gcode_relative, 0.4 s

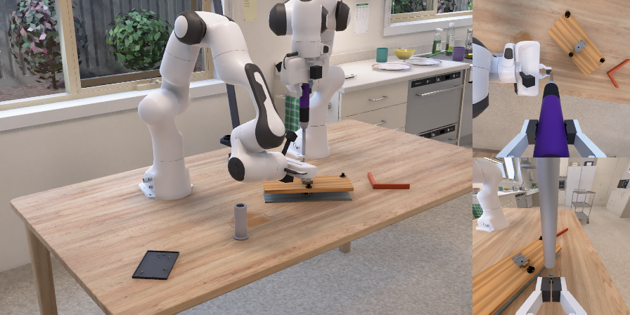R 511 -128 180, -8 98 -19, 100 9 0, 2. L 509 -116 416, -2 0 -100, -17 98 0, 30. Camera 1762 -1279 768, -77 55 -31, 59 81 -2

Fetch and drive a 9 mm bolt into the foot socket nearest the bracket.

T1 G91 G1 X0.1 Y0.0 Z0.0 A0.0 B0.0 C0.0 S0.3
T2 G91 G1 X1.8 Y-0.6 Z-12.3 A0.0 B0.0 C0.0 S0.0
